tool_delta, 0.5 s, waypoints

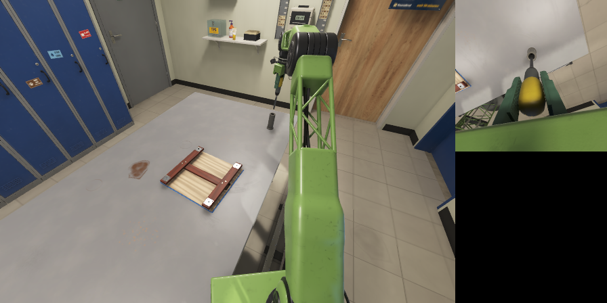R 304 451 1081, -3 100 2, 67 1 74, 34. Base. Head -5 42. Camera 748, 0 67 74, 100 0 0

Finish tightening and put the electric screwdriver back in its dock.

R501500515500500498488 B500500500 E501500
